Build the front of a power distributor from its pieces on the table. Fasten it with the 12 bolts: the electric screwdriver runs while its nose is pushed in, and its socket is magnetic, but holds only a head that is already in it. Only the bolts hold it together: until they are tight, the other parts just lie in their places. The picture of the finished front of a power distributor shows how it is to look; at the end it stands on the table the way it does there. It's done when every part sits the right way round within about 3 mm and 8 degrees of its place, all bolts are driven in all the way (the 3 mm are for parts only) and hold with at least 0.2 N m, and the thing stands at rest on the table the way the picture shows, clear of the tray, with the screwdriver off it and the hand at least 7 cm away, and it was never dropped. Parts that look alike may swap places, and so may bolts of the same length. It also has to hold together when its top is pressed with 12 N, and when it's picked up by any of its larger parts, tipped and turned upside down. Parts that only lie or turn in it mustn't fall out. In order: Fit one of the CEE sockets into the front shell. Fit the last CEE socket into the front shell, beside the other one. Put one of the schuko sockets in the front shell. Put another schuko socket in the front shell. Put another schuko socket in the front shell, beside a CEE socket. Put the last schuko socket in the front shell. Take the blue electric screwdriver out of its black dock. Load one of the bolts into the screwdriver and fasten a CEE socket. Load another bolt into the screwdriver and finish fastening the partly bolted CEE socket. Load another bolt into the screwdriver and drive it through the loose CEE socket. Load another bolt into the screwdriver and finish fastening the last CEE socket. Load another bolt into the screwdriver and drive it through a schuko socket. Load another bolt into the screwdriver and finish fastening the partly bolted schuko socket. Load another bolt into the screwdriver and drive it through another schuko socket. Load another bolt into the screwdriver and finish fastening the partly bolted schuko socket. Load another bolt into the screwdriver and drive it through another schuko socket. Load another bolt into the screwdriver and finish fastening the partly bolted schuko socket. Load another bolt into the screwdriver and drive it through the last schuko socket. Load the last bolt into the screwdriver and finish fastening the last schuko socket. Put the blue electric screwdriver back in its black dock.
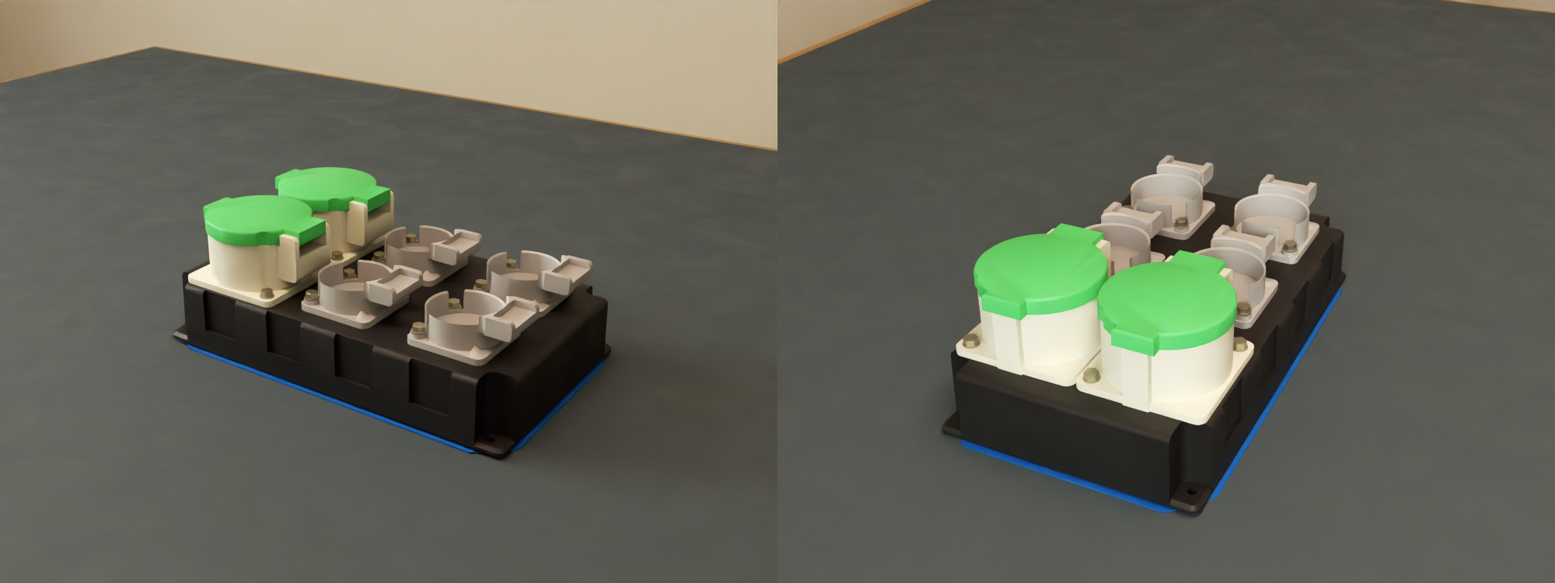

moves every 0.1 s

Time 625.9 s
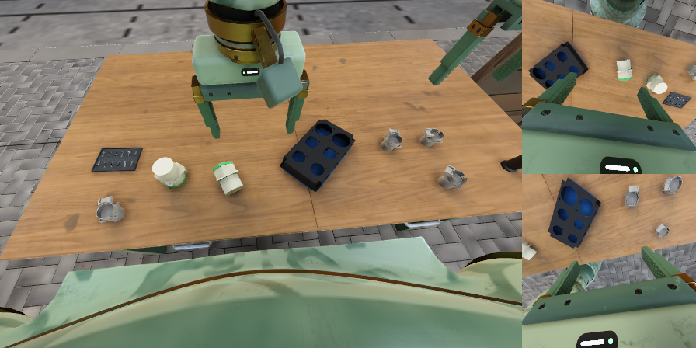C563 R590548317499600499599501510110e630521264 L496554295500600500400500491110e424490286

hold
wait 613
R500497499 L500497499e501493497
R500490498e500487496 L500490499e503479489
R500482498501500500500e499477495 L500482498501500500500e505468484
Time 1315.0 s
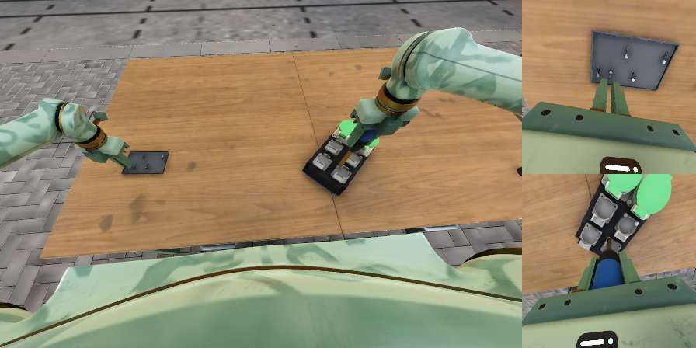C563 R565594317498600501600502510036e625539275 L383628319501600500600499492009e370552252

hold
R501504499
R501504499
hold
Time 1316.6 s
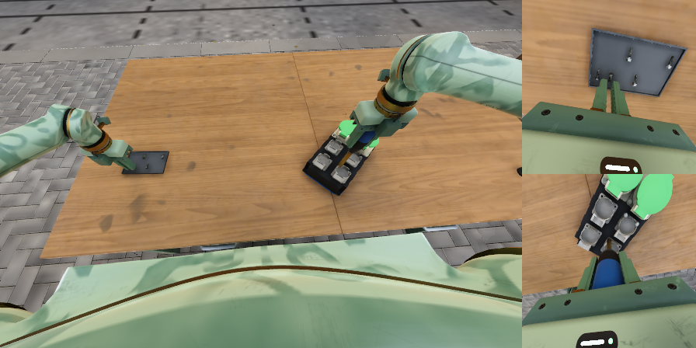C563 R565595317498600502600502510036e625539275 L383633319501600500600499497009e371554253

L500509501
L500507500
L501506499
R501505500 L501504499
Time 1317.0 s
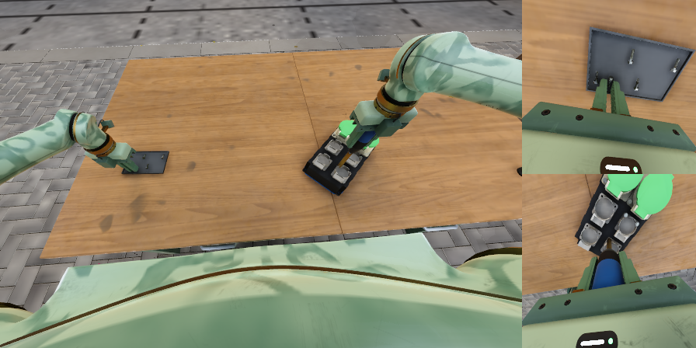C563 R565595317498600502600501510036e625539275 L383636319501600500600499497009e372555254

hold
hold
L500500500500500500491
hold
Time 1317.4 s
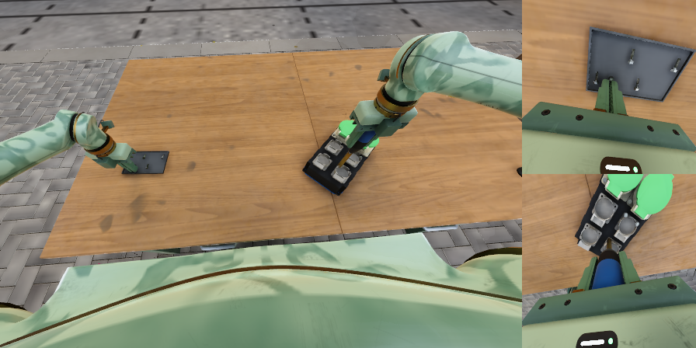C563 R565595317498600502600502510036e625539275 L383636319501600500600499497003e372555254

hold
hold
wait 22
R501504500 L500499500
R501498500 L501494501
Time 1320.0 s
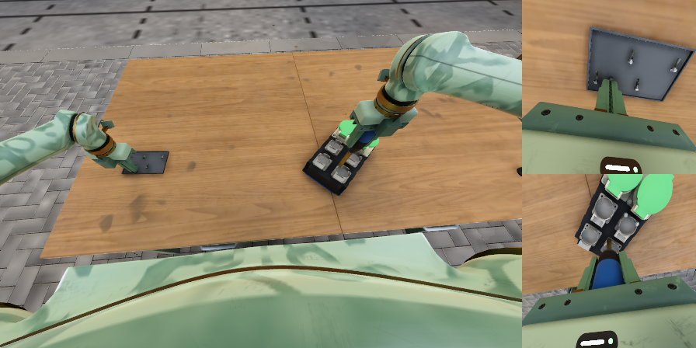C563 R565595317498600502600502510036e625539275 L383636319501600500600499497003e372555254

R500490500 L504487502500501499500
R497478500 L513477503501505495500
R489466500 L524473503503509491500
R475466502 L537477503505514485500
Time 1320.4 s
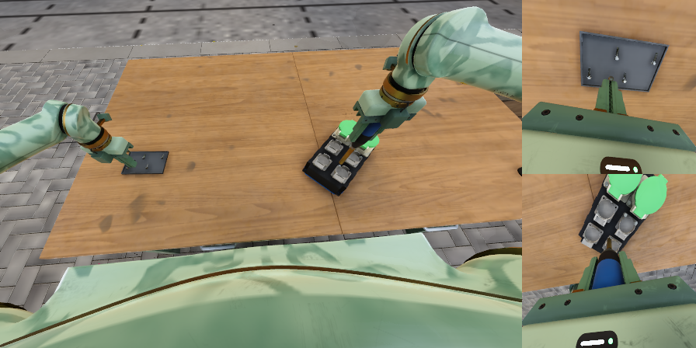C563 R564589317498600502600502509036e624536276 L386630319505600501600495492003e370552252

R462474505 L547484504507519481500
R453482507 L554490506509521479500
R449487507e462494538 L556492506511521478500
R447490507 L557492504513520478500
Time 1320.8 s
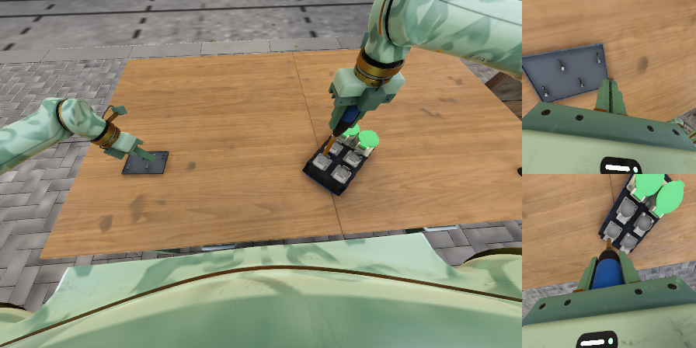C563 R545579319499600501600501510036e611532291 L409623322536593507587470460003e370554251

R448491508 L556491503515519478500
R449490509 L556491503517519478500
R451489510 L555491503518518478500
R451490510 L556490504519517478500
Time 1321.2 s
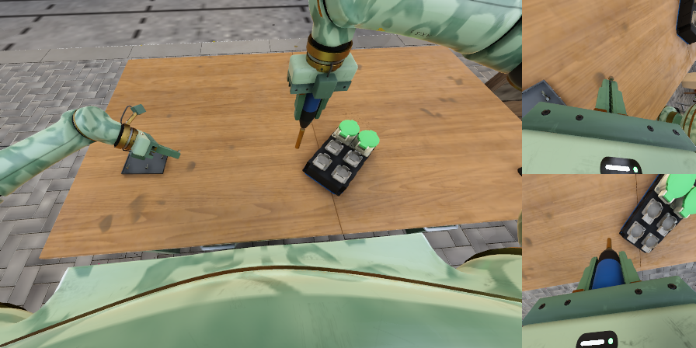C563 R524575323499600501600501510036e593528303 L432620324565575513561460431003e373561251

R450491509501500500500e452495517 L556490505519516478500
R449491509 L555490506520515479500
R448491508 L554489505521514479500
R449491506 L555489504522512479500
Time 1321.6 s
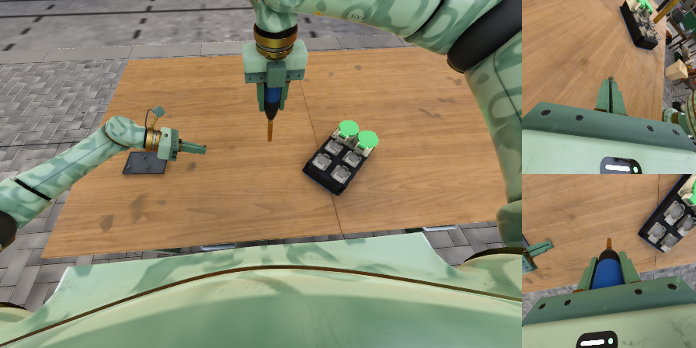C563 R503573327500600501600500509036e572525310 L455617327587548513531469410003e382573255

R452492505 L555489504522511479500
R458496504 L551489503522509481500
R467501504e467505500 L544491502520507483500
R480504503 L532493501515505487500
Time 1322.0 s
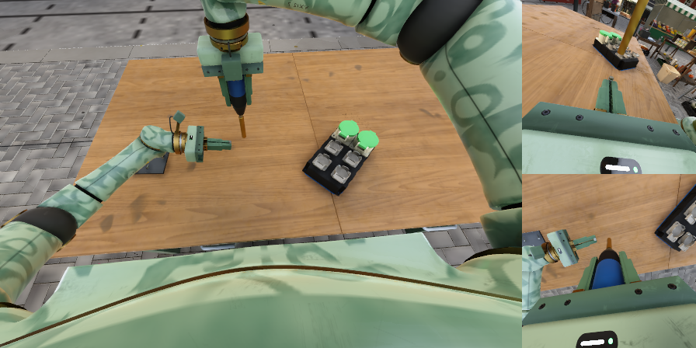C563 R485571329500600502600500510036e554524310 L476612329598519510512493401003e396585258

R490505502 L520495500509503492500
R497503500 L509497500504501496500
hold
hold
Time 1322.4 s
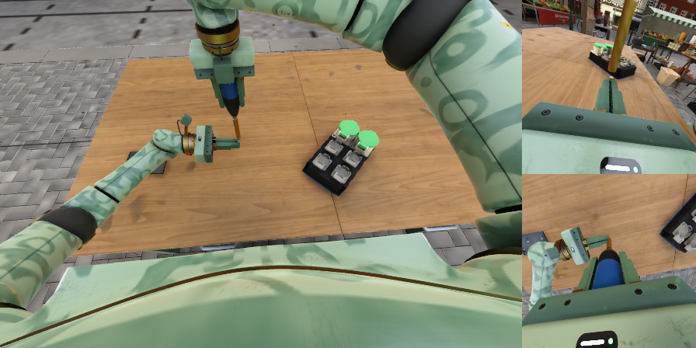C563 R482573329499600502600500510036e551525310 L481611329599510509509500400003e400588259

hold
R500498500
hold
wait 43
R500499499
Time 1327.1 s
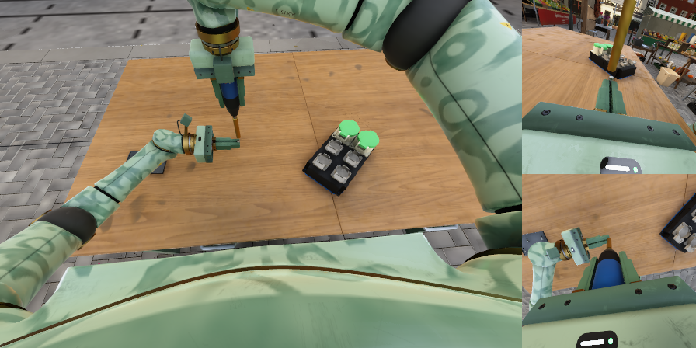C563 R482572330499600502600500510036e551525310 L481611329599510509509500400003e400588259

R500502497
R500504495
R499505496 L501499499
R499505498
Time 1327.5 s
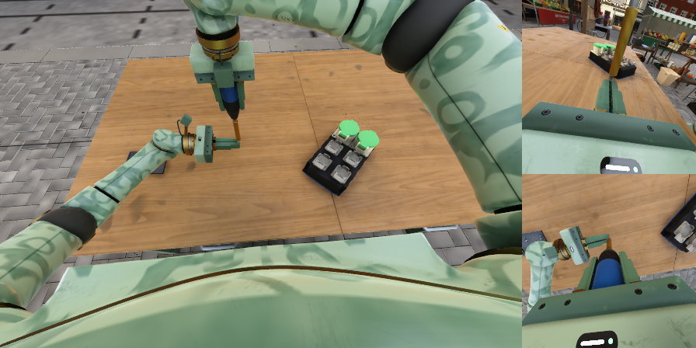C563 R482574328499600502600500510036e551526310 L482611329599510509509500400003e400588259

R499505499 L500499499
R500505500
R500506499
R500507499
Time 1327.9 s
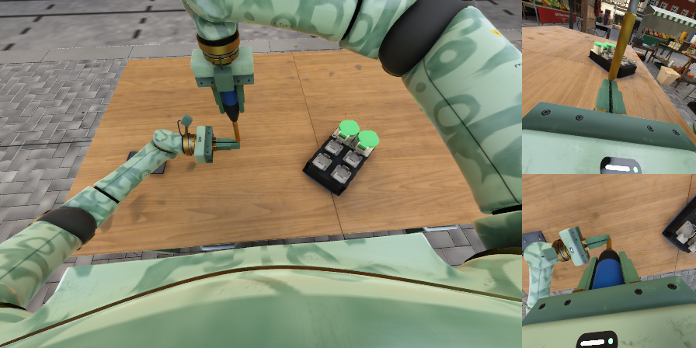C563 R482576328499600502600501510036e551528310 L481612329599511509509500400003e400588258

R500507499 L500496500501500499500
R500506499
hold
hold
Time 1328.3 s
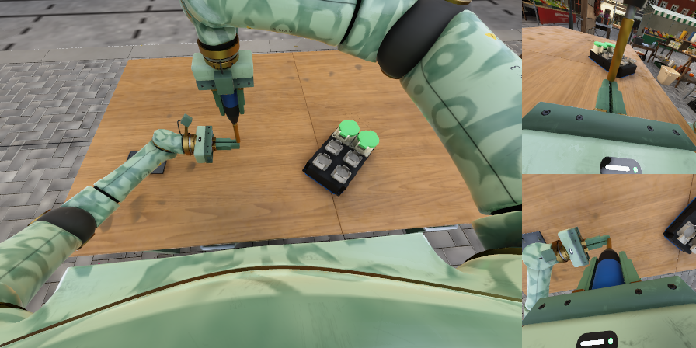C563 R482578329499600502600500510036e551528310 L481612329599512509509500400003e400588259

hold
hold
hold
hold
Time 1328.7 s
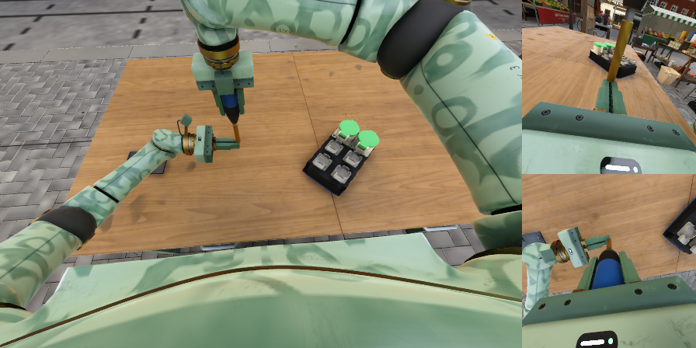C563 R482578329499600502600500510036e551529310 L481611329599511509509500400003e400588259

hold
hold
R500499499
R500497499
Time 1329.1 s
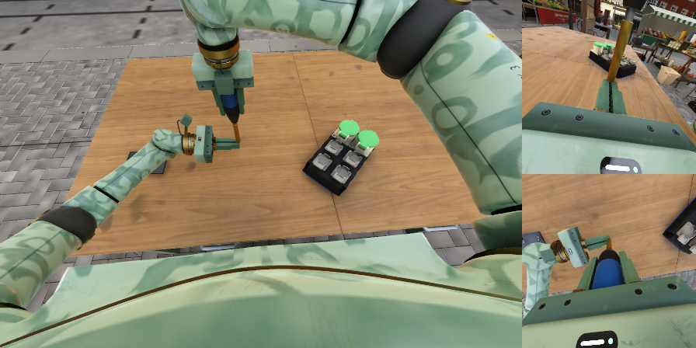C563 R482578329500600502600500510036e551528310 L481611329599511509509500400003e400588259

hold
R500500499
hold
hold
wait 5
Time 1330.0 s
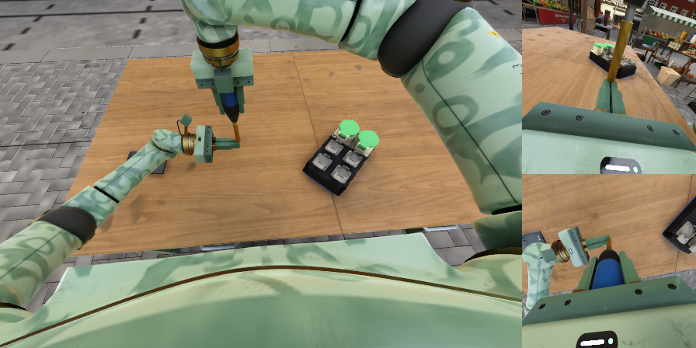C563 R482577329500600502600500510036e551528310 L481611329599511509509500400002e400588259

hold
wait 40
L501499499500500500514
hold
hold
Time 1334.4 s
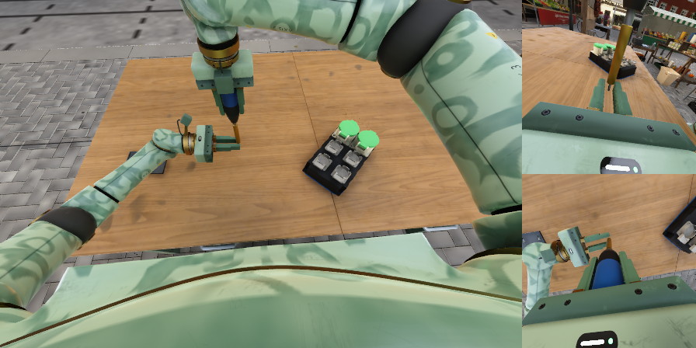C563 R482577328499600502600500510036e551528310 L482611329599511509509500400016e400588259

hold
hold
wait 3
R500497499 L497499499
R500495499 L491499499499500500500
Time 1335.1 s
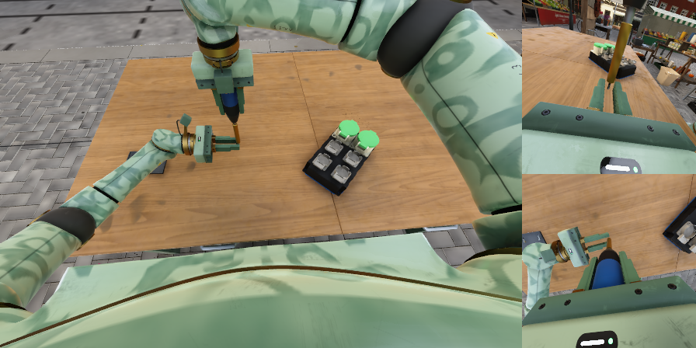C563 R482577329499600502600501510036e551528310 L481611329599511509509500400016e400588258

R501493499 L482500499494498501500
R504491499 L474501500487496502500
R509489498 L473502501479494504500
R513488496 L477502502472492506500
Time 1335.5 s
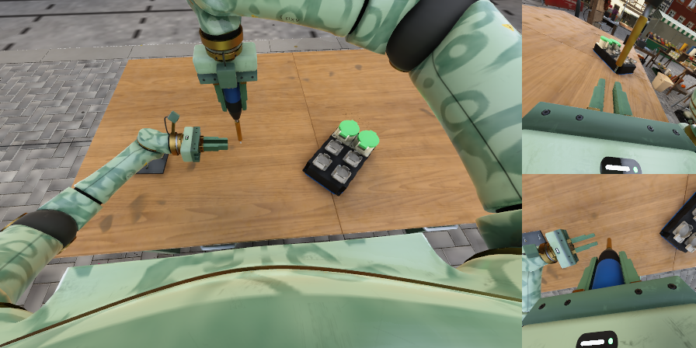C563 R484574328499600502600501510036e553526310 L471612329598517512516478404016e394585256

R518490495 L480503502467491507500
R523493494 L482503502465490507500
R527497494e527501500 L483503502465488506500
R529500495 L483504502466487506500
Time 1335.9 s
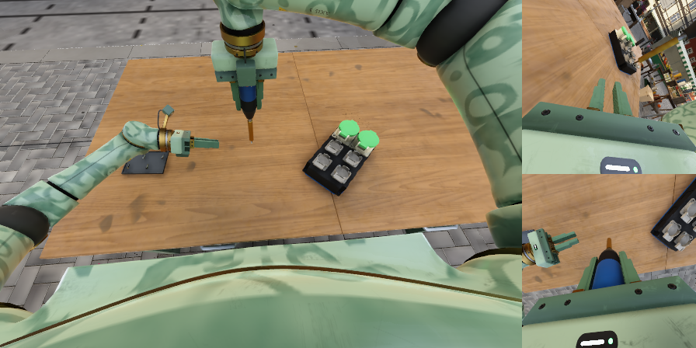C563 R494572326499600502600501510036e562524310 L463613330593533515534437430016e387578256

R529502494 L482504502466486505500
R529501493 L482503502467484504500e488480503
R528501492 L482503502468482504500
R528501493 L482503503469479504500
